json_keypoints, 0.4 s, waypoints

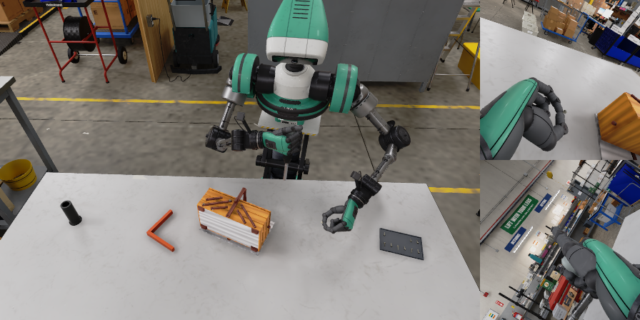R 443 86 427, -62 76 21, 78 62 9, 0, tips 67 95 79, 21 34 73, 5 30 62, -11 29 60, -28 39 70. L 565 198 115, 22 -84 -50, -96 -28 4, 0, tips 18 -40 106, 20 -53 107, 6 -45 63, -10 -43 56, -22 -41 51. Base. Camera 1273 101 1053, -70 -19 -69, -26 97 -1
{"right": {"points": [517.2, -4.7, 401.6, 435.2, 79.9, 426.4, 450.8, 92.2, 428.1], "thumb": [67.2, 95.1, 79.0], "index": [21.2, 33.9, 72.7], "middle": [5.2, 30.3, 62.3], "ring": [-11.1, 29.1, 60.4], "little": [-27.7, 38.7, 70.4]}, "left": {"points": [538.3, 298.6, 174.4, 555.4, 195.1, 115.2, 574.6, 200.7, 114.4], "thumb": [18.3, -40.4, 105.7], "index": [19.9, -52.9, 107.4], "middle": [6.3, -44.7, 62.9], "ring": [-9.8, -42.7, 55.7], "little": [-21.8, -41.4, 51.0]}, "base": [0.0, 0.0, 0.000]}

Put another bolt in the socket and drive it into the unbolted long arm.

{"right": {"points": [507.7, -11.8, 385.0, 441.5, 85.7, 409.8, 459.1, 95.1, 411.6], "thumb": [64.4, 95.7, 79.5], "index": [21.5, 35.6, 68.1], "middle": [5.2, 32.2, 58.9], "ring": [-11.1, 30.1, 57.9], "little": [-27.8, 39.6, 67.6]}, "left": {"points": [547.3, 236.8, 156.2, 527.8, 119.6, 136.8, 547.7, 118.1, 135.9], "thumb": [18.3, -45.4, 102.9], "index": [20.3, -48.5, 104.9], "middle": [6.3, -44.5, 62.7], "ring": [-9.9, -42.1, 55.8], "little": [-21.4, -41.4, 51.0]}, "base": [0.1, 0.0, 0.000]}
